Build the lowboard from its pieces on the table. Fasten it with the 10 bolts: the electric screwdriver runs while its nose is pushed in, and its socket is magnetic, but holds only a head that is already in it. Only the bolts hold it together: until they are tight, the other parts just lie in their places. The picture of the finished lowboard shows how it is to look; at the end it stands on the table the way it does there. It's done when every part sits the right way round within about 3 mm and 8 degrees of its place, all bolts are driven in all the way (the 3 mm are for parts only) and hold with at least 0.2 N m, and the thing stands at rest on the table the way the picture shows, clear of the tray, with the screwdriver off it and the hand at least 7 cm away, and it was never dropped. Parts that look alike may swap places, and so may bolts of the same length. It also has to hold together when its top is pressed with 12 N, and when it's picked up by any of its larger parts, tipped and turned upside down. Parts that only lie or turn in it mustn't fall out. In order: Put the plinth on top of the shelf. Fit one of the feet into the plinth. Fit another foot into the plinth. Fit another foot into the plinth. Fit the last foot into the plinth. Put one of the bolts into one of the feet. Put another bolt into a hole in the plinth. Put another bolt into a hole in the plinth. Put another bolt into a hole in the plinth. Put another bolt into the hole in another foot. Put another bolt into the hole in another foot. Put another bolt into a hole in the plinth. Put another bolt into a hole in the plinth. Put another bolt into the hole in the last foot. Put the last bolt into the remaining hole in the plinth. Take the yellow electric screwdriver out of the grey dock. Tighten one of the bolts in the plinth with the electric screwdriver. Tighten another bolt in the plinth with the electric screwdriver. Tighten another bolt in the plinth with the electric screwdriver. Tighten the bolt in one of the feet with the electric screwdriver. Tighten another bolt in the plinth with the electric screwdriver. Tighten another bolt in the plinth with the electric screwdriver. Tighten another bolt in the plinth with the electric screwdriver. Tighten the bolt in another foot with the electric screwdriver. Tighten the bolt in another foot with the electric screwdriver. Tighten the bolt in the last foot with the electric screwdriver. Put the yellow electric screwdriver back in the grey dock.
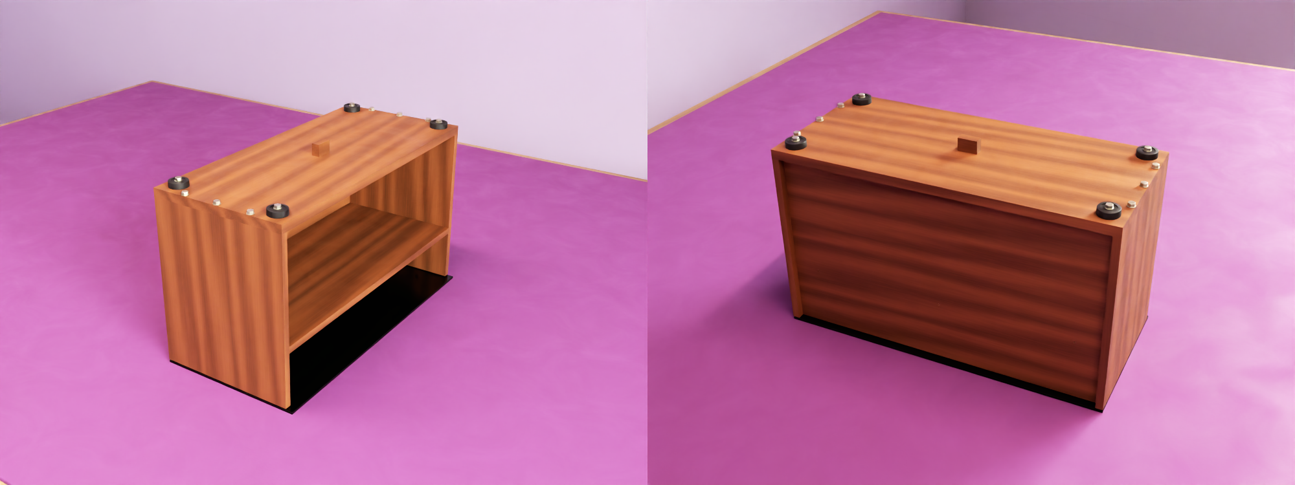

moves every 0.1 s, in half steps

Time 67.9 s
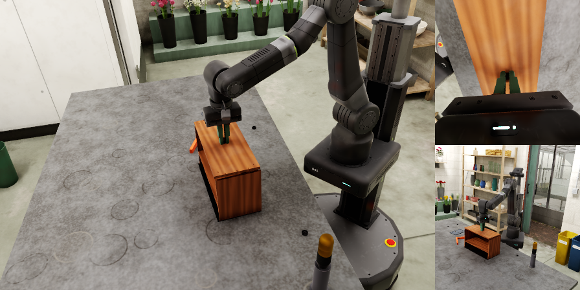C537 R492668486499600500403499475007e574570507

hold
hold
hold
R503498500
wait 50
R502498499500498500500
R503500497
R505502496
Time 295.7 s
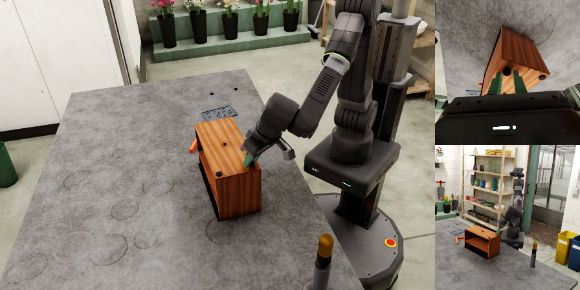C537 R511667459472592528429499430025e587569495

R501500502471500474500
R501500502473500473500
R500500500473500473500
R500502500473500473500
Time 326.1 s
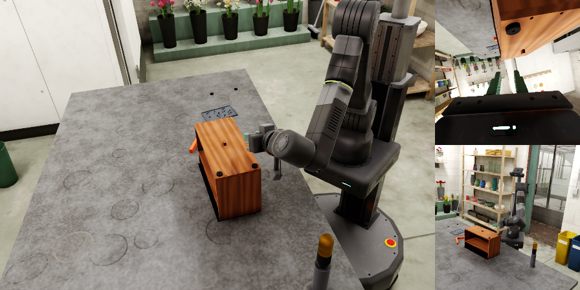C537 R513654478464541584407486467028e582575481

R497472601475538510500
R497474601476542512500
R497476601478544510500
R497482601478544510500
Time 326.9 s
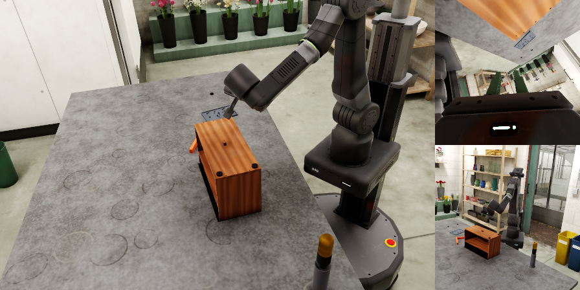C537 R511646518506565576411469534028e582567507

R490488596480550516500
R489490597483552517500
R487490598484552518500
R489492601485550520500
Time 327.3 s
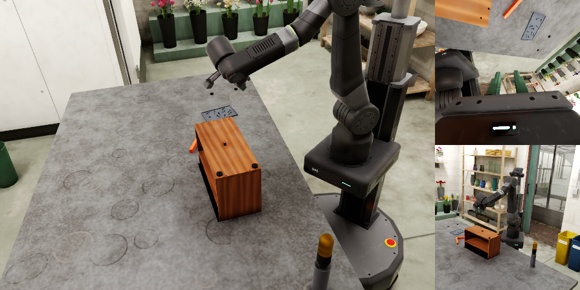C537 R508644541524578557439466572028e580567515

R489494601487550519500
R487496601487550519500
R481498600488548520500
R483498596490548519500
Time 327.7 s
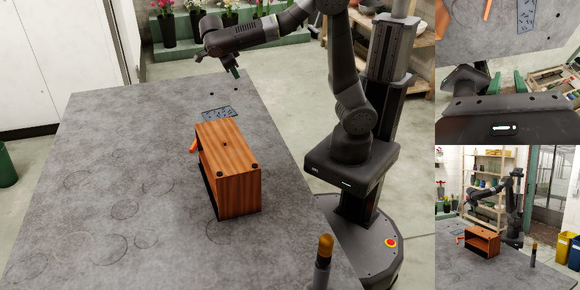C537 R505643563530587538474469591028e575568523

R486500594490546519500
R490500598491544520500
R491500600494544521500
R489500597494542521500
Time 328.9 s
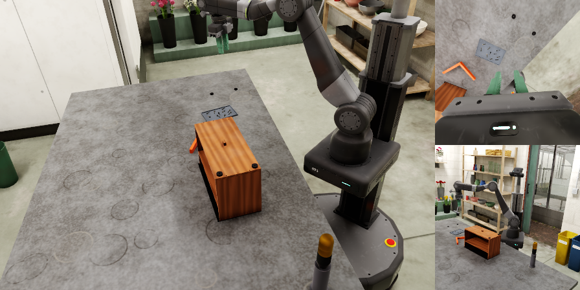C537 R494646627505600502562495578028e557582558

R485508567499520514500
R491506543500514510500
R495504522499508506500
hold
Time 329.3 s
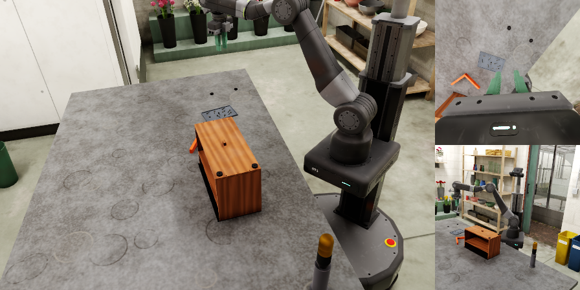C537 R492647635499600501569500572028e554587565

R500500500
hold
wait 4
B499499500
R502498499 B495493500
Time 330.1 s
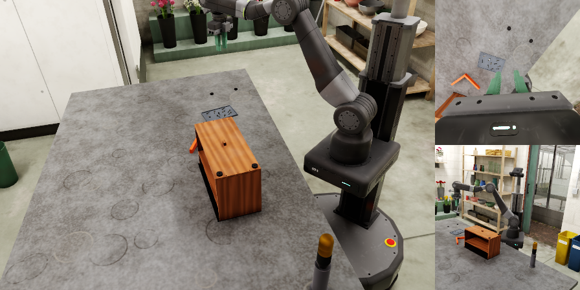C537 R492647636499600501569500572028e554587566

B488484500
B483478500
B485481500
hold
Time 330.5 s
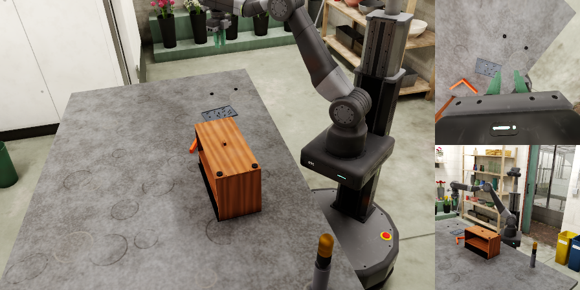C537 R491648647499600501569500572028e553587575

hold
hold
hold
hold
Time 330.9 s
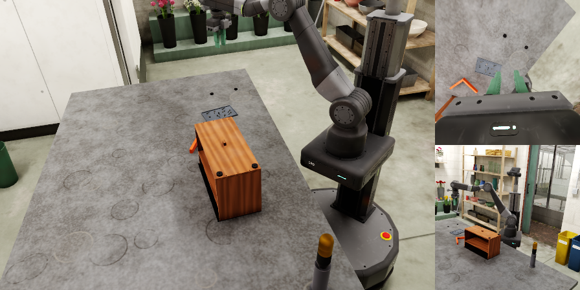C537 R491647645499600501569500572028e553587575

hold
hold
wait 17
R498502501500500500504
R492508506501502502500
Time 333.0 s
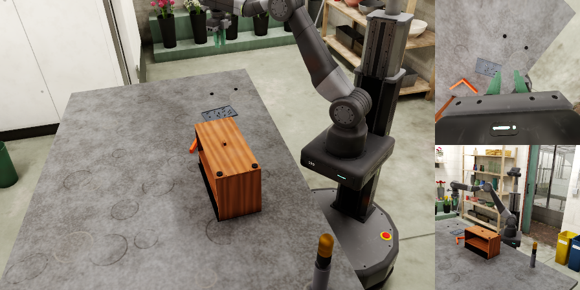C537 R490648646499600501569500572028e553587575

R483522517503504503500
R470540527504508505500
R464562532504510505500
R466582531501512502500
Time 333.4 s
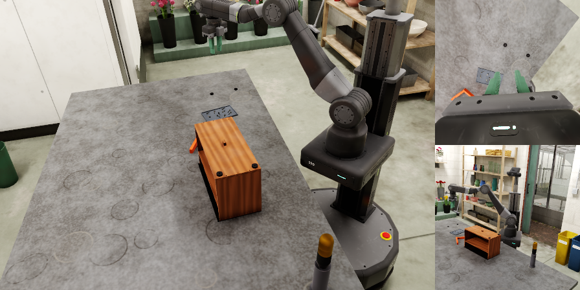C537 R484658652497600503574500568032e548593579

R473592524500512500500
R475598517500512500500
R480598511500512500500
R485602510499512498500
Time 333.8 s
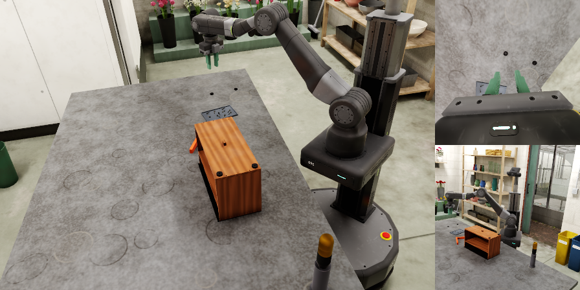C537 R479680656498600503579500561032e541602585

R489602512499512498500
R489604512499512498500
R490600510499510498500
R492590506499508498500
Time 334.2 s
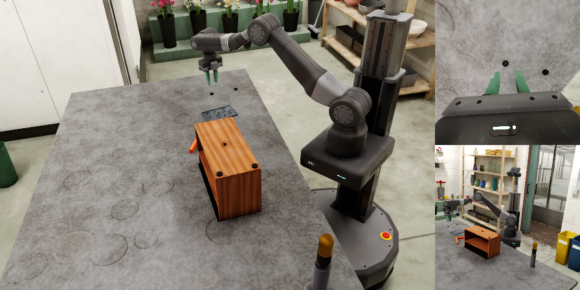C537 R476702658500600501584500554032e535613590

R495570504500506500500
R499546498
R500526497
R502510496
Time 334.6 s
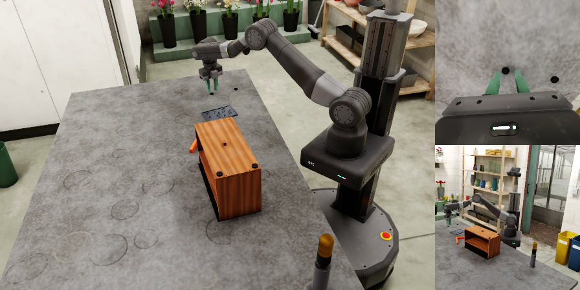C537 R476711659500600501585500553032e532618592

hold
hold
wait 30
R499500498
R496504498
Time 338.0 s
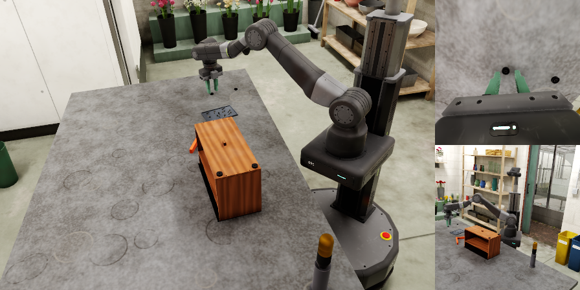C537 R476711658499600501585500553032e532619592

R496508498
R497512497
R499512498
R500510497
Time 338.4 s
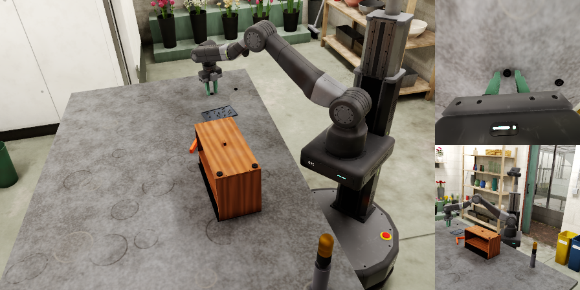C537 R475714658500600501585500553032e531620592

R500506497
hold
R502500499
R502500499500500500468
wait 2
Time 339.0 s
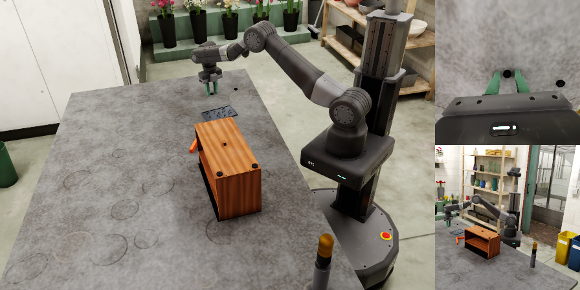C537 R475715658500600501585500553032e531621592

hold
hold
hold
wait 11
R502496499
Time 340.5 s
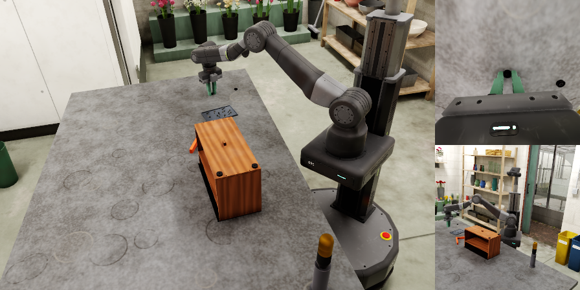C537 R475715658500600501585500553018e531621592

R502490499
R502482499
R500478497
R501478494498502501500
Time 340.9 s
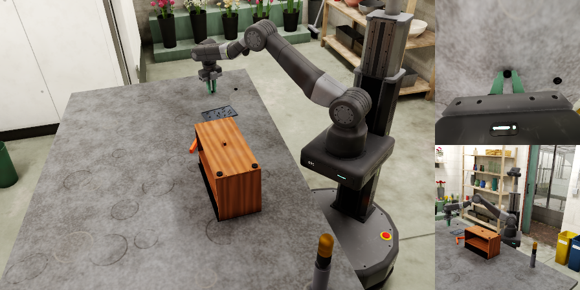C537 R475711658500600501585500553018e532619592

R498480488497504503500
R498474481494506505500
R496458467489508509500
R498438453484512513500
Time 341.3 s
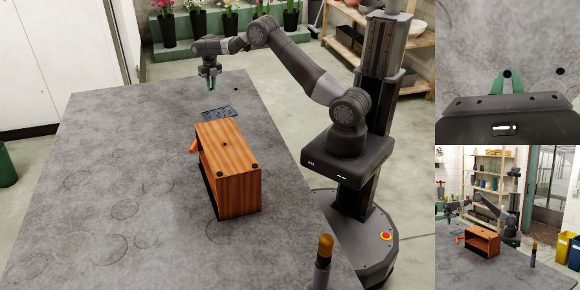C537 R474706654496600497587505549018e534615590

R498424437480516514500
R496420426476516515500
R493424415473516514500
R494432410472514513500
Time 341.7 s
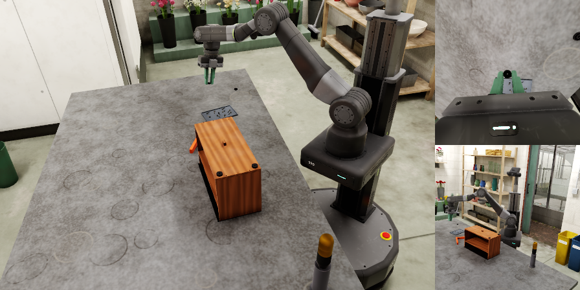C537 R473689637482596480591524534018e541602584

R497438407470512511500
R500440405469512510500
R497442402468510508500
R495444399467508506500
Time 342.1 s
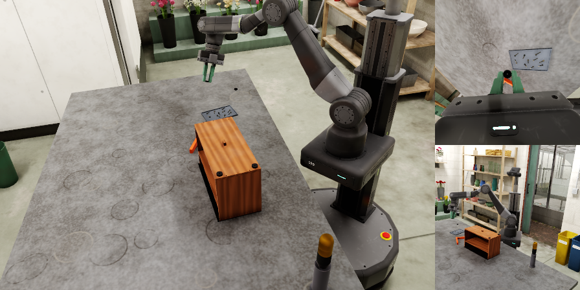C537 R473677617474588461591536520018e548592577

R495448399465506505500
R499454398465506505500
R501460396466506502500
R502464395464504501500
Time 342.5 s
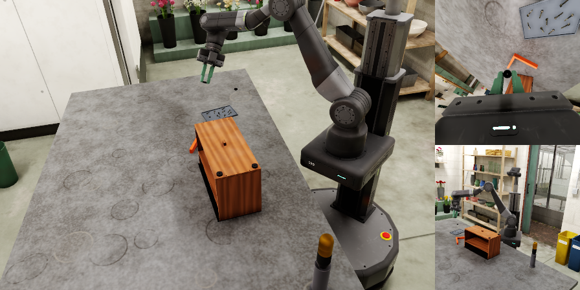C537 R472667595469576442591541506018e552585571

R500468392463502499500
R499472388462500497500
R496476387462500495500
R496480387461498493500
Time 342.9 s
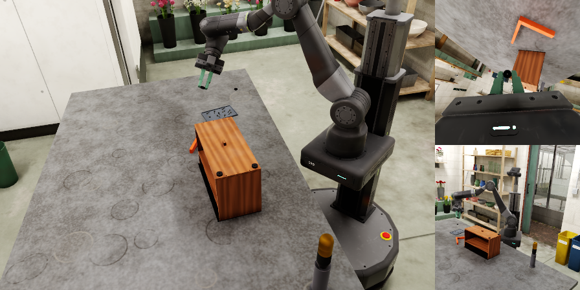C537 R472662572471558424592539495018e554582566

R497482389462498492500
R500484386461496490500
R503488387461494487500
R505492388460494486500
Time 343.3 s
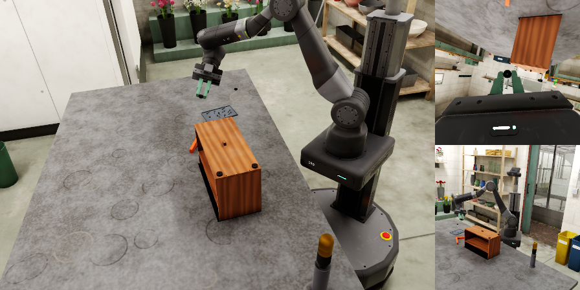C537 R472659548477537410595529488018e551582561

R505496388461494483500
R507502391461492480500
R508510396461492477500
R507516407464492478500
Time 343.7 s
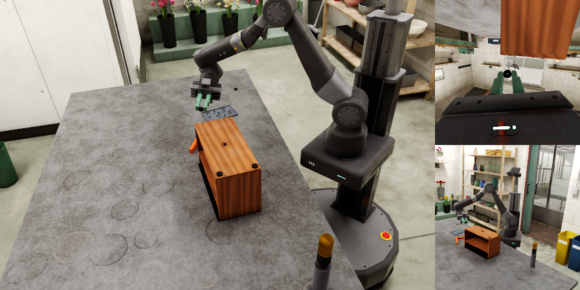C537 R473660526485513402599511487018e545586557

R507522422468492480500
R504524445477494485500
R502526470488498492500
R502522490
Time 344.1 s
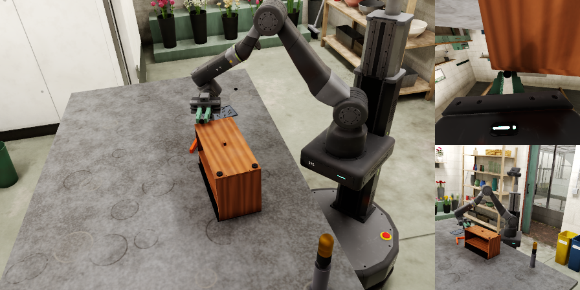C537 R473665516489501401599500489018e537591555

R503512497499500498500
hold
hold
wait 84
R499498498
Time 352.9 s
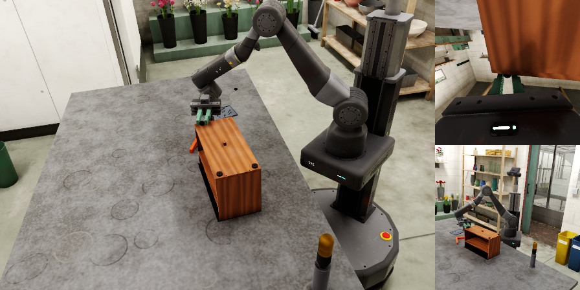C537 R473666516489501401599499489018e536592555

R497496497
R497498497
R500500497
R502502499
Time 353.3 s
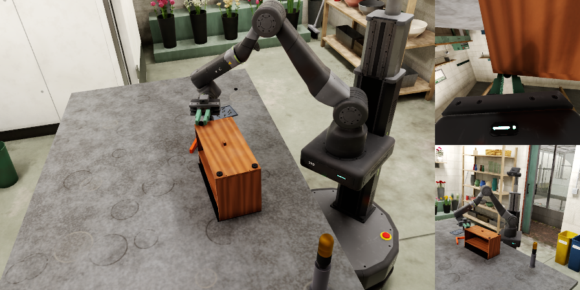C537 R472666515489501401599499489018e535593555

R503502500500500500514
R501500502501500502507
hold
R503498500500500500500
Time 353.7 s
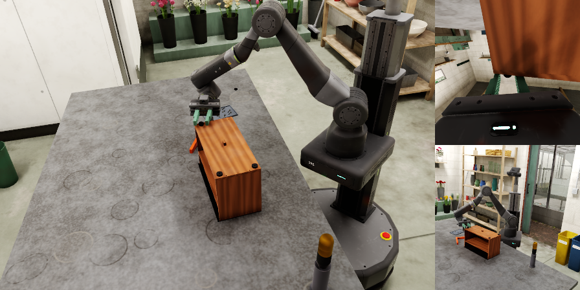C537 R472667516489501401599500489032e535593555

hold
hold
hold
R502498499507500499500
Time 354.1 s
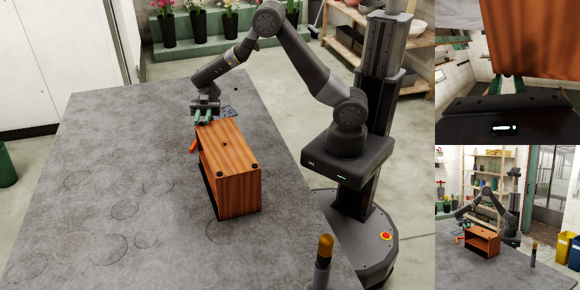C537 R472667516489501401599500489025e535593555

R502496499514500499500
R503494497524500498500
R503496497533500499500
R502494499537500498500
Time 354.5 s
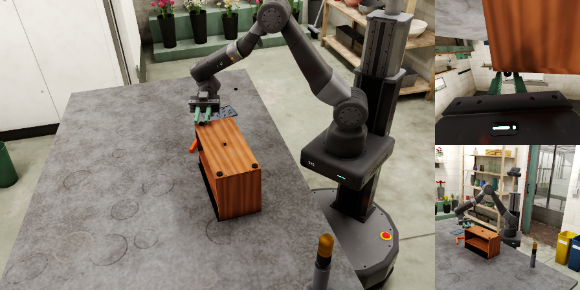C537 R472666516489517402599500489025e540588552

R500496497539500497500
R500498497540500496500
R502498496539500497500
R500498497539500497500
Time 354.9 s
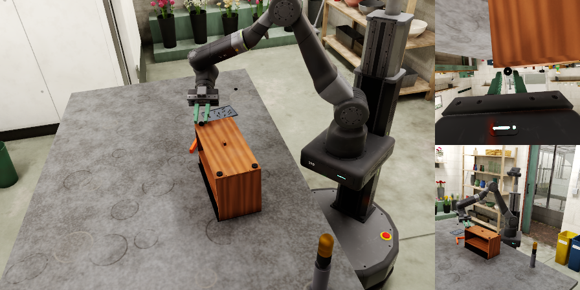C537 R472666515490541409599501489025e548581546

R500500497539500497500
R500500497539500497500
R503500497537500495500
R503500497537500495500
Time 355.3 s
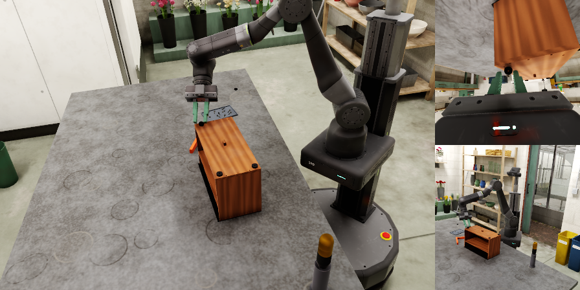C537 R472666515492567426599501490025e554577539

R503502497539500497500
R503502497539500497500
R503500497539500497500
R502500499539500497500
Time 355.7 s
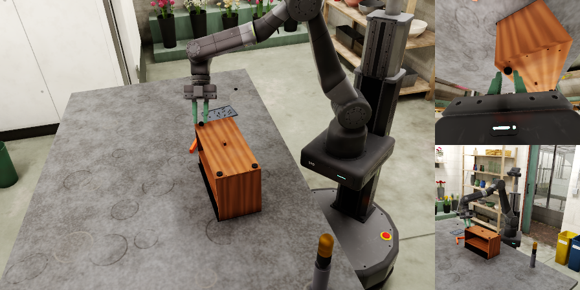C537 R472666515494585448599501490025e558574533

R503502500539500497500
R502502499539500497500
R502502499537500495500
R502502499537500495500
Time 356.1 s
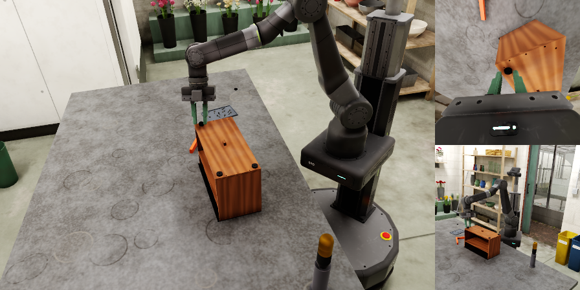C537 R472666514496596473600501490025e559574527

R504502499539500497500
R504500499539500497500
R506500501539500497500
R503500500539500497500
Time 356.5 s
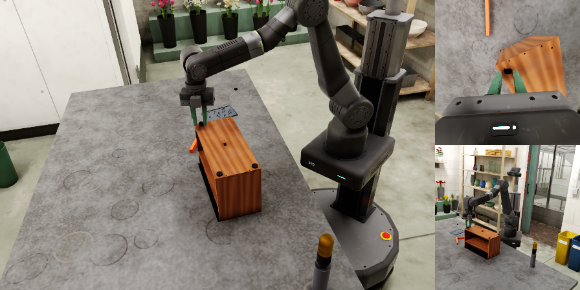C537 R472667514499600501600501491025e558575520

R503496500537500495500
R503496500532500498500
R503498500524500498500
R504496499514500499500
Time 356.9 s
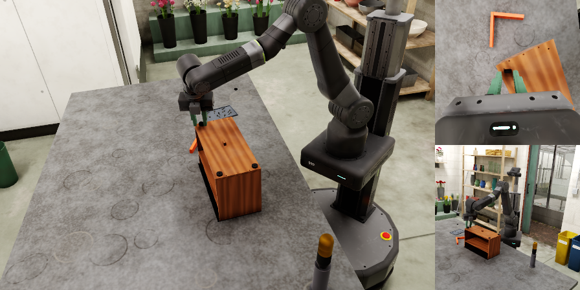C537 R472666514501597524600501491025e556577515

R503498500
hold
hold
hold
hold
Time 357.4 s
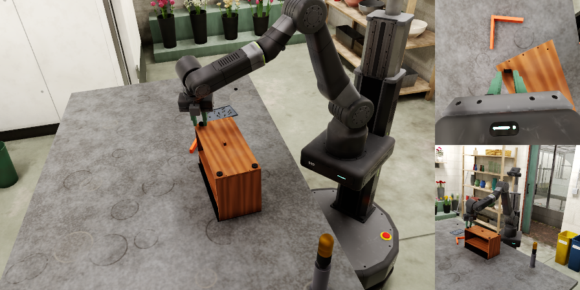C537 R472666514502597526600501491025e556578514

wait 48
R503502500
R504504499
R504506499
R504506499
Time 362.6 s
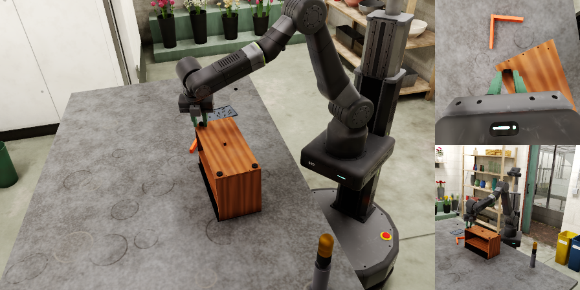C537 R472667514502597526600501491025e555578514

R504504499
hold
R503498500
R503498500500500500476
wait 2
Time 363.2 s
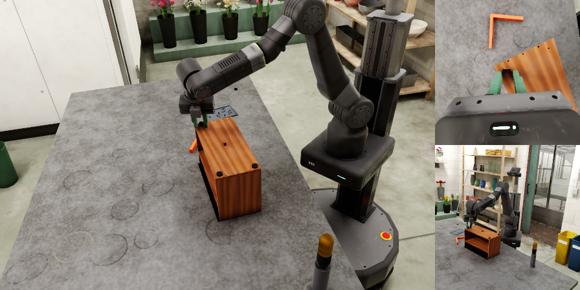C537 R473668514502597526600501491025e555578514

hold
hold
hold
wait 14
R503494500
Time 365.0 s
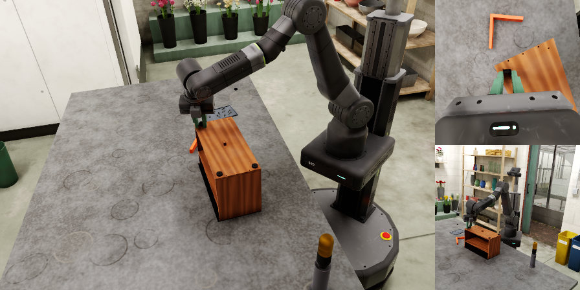C537 R473668514502597526600501491018e555578514

R501492502
R501490502
R501490502498500501500
R502490499492500499500
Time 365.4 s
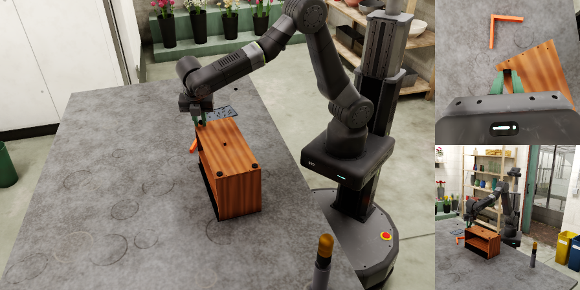C537 R472667514502597525600501491018e556578514

R502492499485500497500
R502490499469500494500
R503484497454500494500
R503480500445498496500
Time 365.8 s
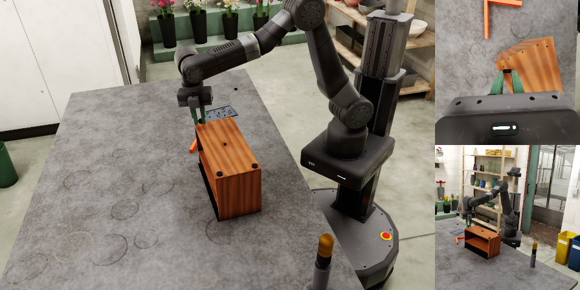C537 R472665514505600505600495491017e556577519

R501480502442498495500
R503484503441498497500
R501488504440498499500
R501492507440500502500
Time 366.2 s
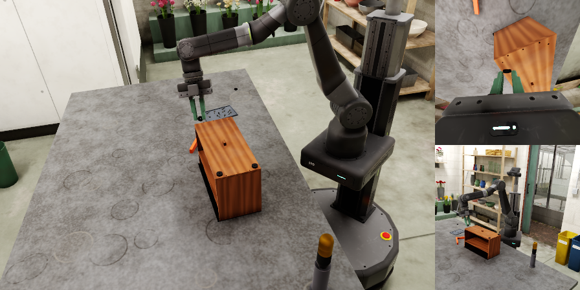C537 R472662514507591459600491497017e555576529

R498498507440500502500
R499502506440502505500
R499504506441504507500
R500504503441506509500
